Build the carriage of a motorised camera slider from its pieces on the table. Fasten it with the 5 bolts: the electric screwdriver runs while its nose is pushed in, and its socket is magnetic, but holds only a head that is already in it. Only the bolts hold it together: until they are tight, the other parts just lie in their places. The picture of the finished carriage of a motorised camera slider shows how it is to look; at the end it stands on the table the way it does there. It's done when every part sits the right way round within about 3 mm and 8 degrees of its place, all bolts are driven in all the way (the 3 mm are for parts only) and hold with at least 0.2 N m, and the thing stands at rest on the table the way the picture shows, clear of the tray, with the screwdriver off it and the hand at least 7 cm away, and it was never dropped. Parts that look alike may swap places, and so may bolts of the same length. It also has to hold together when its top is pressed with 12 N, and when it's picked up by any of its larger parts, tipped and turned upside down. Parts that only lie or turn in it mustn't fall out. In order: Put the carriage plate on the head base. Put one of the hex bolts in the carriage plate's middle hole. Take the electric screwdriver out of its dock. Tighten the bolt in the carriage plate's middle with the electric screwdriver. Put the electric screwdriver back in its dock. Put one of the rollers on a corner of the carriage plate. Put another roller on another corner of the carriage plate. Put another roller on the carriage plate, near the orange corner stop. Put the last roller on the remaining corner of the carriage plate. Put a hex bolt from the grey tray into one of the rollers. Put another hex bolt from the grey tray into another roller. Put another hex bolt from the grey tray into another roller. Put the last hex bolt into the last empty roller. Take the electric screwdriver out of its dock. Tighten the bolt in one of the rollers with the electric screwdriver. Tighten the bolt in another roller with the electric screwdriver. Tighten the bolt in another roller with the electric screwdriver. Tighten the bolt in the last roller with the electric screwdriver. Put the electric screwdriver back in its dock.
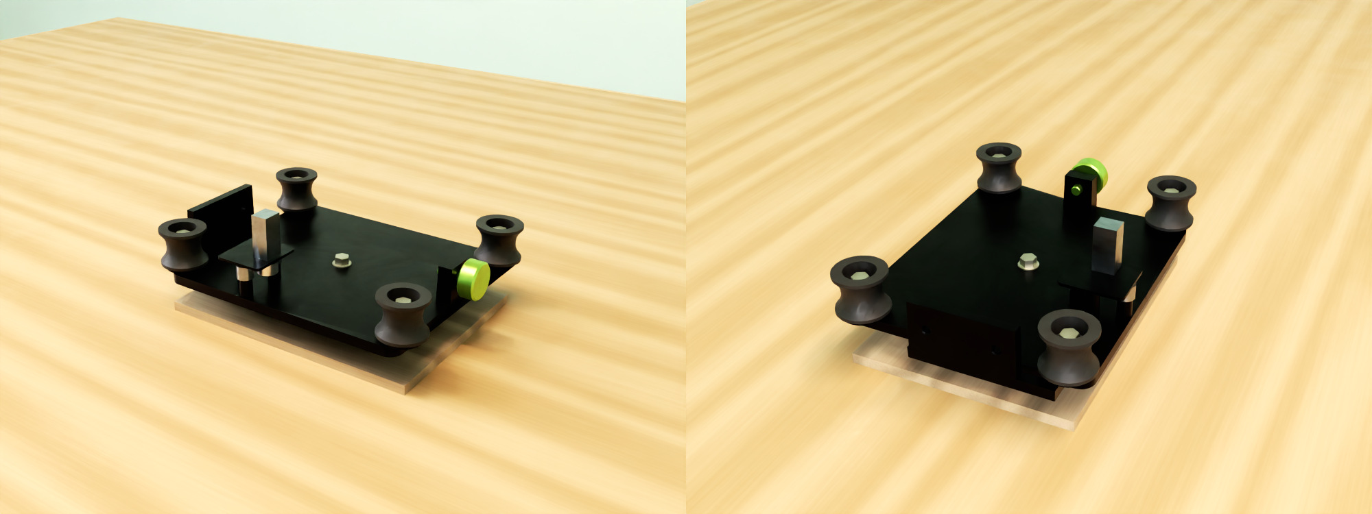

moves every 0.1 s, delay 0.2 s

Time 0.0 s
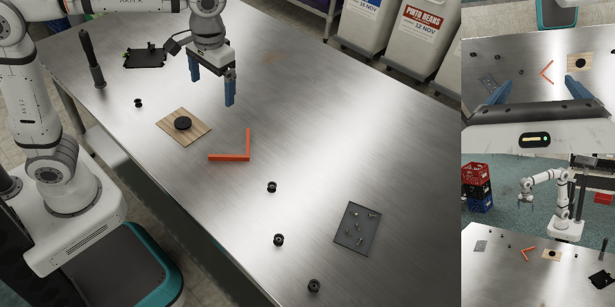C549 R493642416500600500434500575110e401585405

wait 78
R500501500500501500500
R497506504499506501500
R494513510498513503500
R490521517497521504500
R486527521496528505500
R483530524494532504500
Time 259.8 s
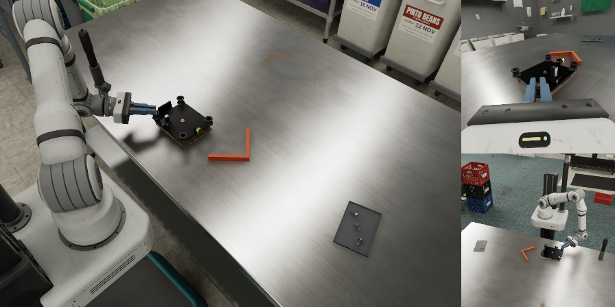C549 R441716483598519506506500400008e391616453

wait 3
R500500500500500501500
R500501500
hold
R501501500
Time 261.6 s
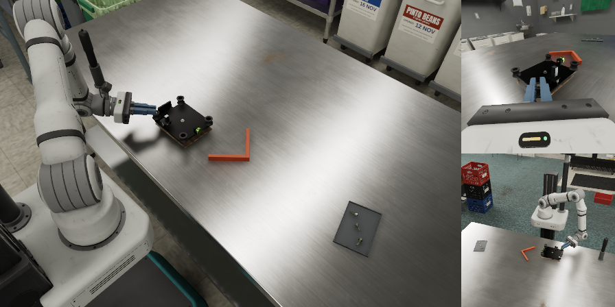C549 R441716483598520506506500400008e391616453

hold
hold
hold
hold
R501500500
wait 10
R500501500
R500500500
R500500500
hold
hold
hold
hold
hold
hold
hold
hold
hold
R500500500500500500514
R500500500500500500503
hold
R499499499
R499498499
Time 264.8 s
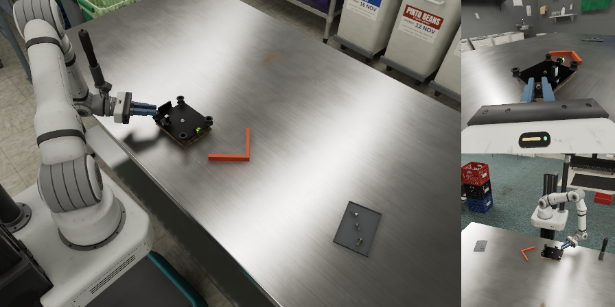C549 R441716483598520506506500400019e391616453

R500497500
R500498500500500500507
R500499500
hold
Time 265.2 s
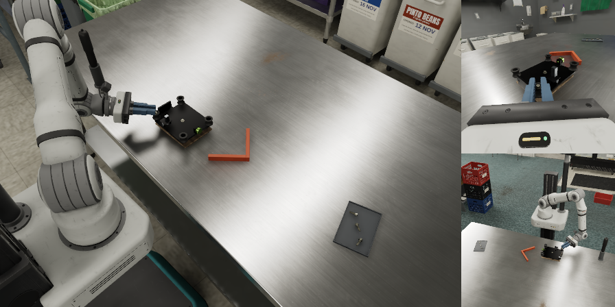C549 R441715483598520506506500400011e391615453

hold
hold
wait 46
R501495500499502500496
R502484499498504501500
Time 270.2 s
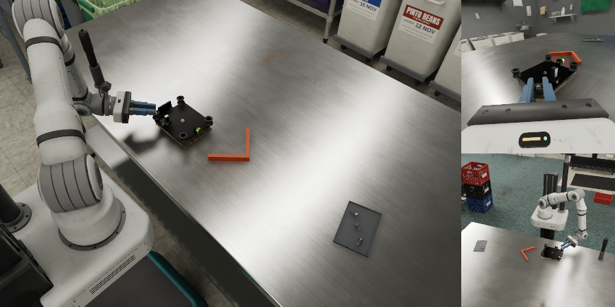C549 R441715483598520506506500400018e391615453

R509478494495510503500
R523478486491518506500
R536485479489522508500
R544494473489522509500
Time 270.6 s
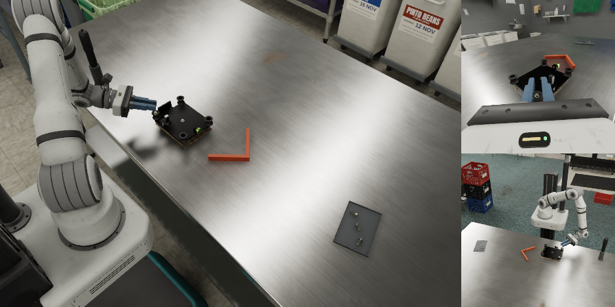C549 R444709481597523495496495400014e394610451

R546500470490520510500
R547502470492519511500
R547502470493519512500
R547502471494518513500
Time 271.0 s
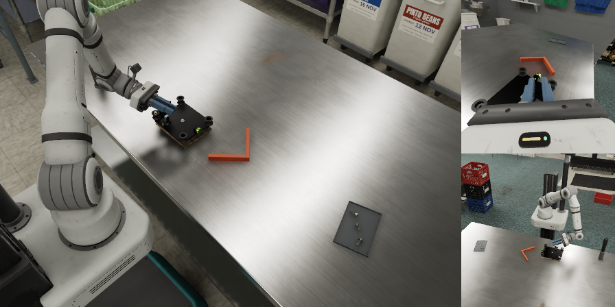C549 R462707469587533462468477408014e410605450

R546502472495517514500
R546502472497516514500
R546503472498515514500
R545504472499514515500
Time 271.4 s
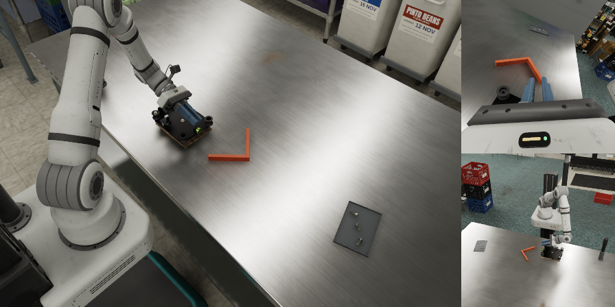C549 R483708455563545437450461422014e435602445

R544504473501513515500
R543503473502513515500
R543503473503512515500
R544503473505511515500
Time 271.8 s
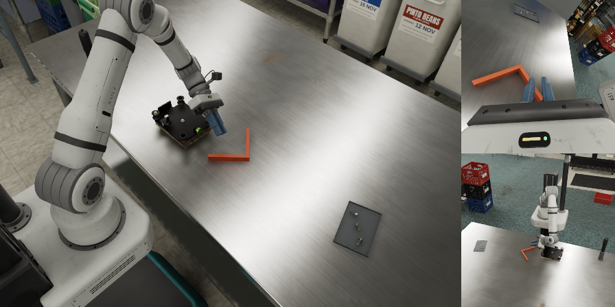C549 R500709445541556428446451431014e449601440

R543503472506511514500
R543503472507510513500
R543503472508509513500
R543502473510509512500
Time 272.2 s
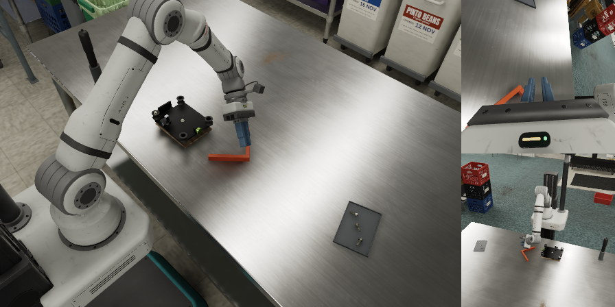C549 R520711431513569429446444437014e470602427

R543501473511508511500
R543501473511507510500
R543501473512507509500
R544502473513506508500
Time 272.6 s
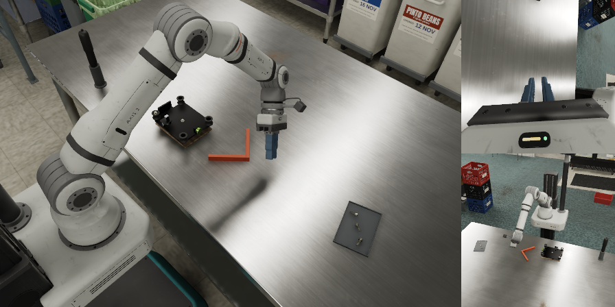C549 R538712420492579440448445434014e483605415

R544504473514506507500
R544504474515505506500
R544504474515505504500
R545503473515504503500
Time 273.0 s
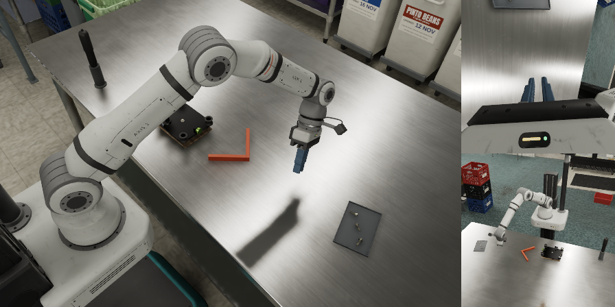C549 R556713409479588458447454429014e495612402

R545504473516503501500
R544504472516503500500
R544504471516503498500
R545504471516503496500
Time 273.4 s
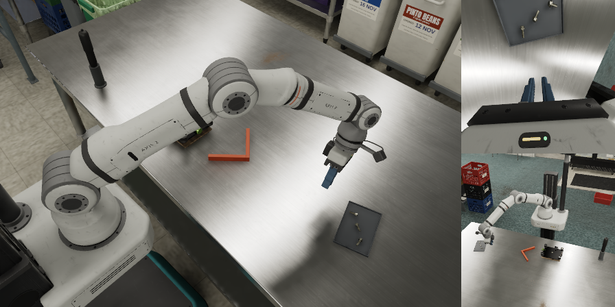C549 R572714399475594478445467423014e503620393

R541508473516502495500
R531518479515502493500
R520525486513501493500
R509523494508501495500
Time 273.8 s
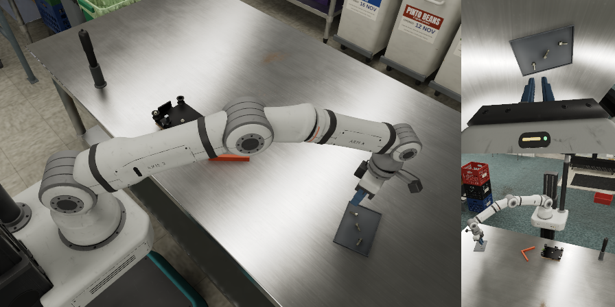C549 R590717387480598501441488420014e512634379

R503517499
R500508501501500499500
hold
R500499500
